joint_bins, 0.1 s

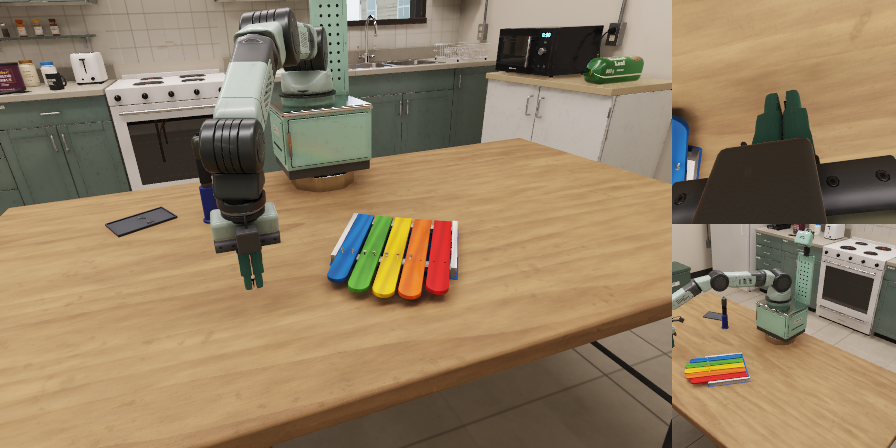R joints 25 79 4 40 -6 67 -19, 591 -297 71, -9 1 -100, -5 -100 0, 6. Camera 1168 -337 431, -86 28 -43, 32 95 -4

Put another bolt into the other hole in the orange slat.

120 130 128 125 126 133 128 0
